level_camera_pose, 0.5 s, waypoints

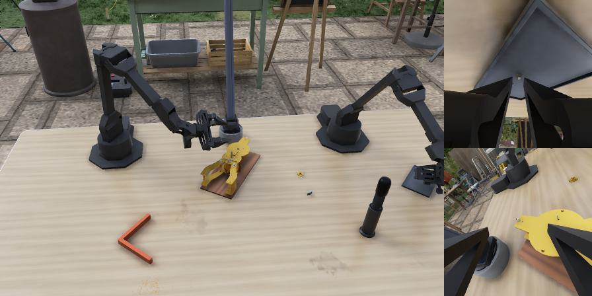R 18 786 1140, 84 39 38, 20 44 -88, 66. L 741 894 998, 9 77 63, -99 0 15, 13. Camera 918, 0 60 80, 100 0 0
R504696535584539538520544412066 L685724499509577563401500515013

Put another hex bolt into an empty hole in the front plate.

R505697535 L685725499509577563401500514013
